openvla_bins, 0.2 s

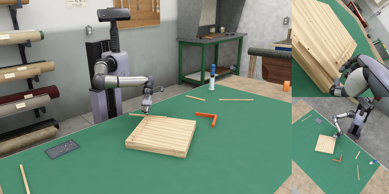R 14 101 1374, 5 93 37, -29 37 -88, 9, tips 14 24 90, 15 54 91, 5 36 62, -8 34 55. Base. Camera 654, -4 -93 -37

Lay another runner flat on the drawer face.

127 134 130 128 131 131 30 128 128 128 128 128 128 128 128 128 128 128 128 128 128 128
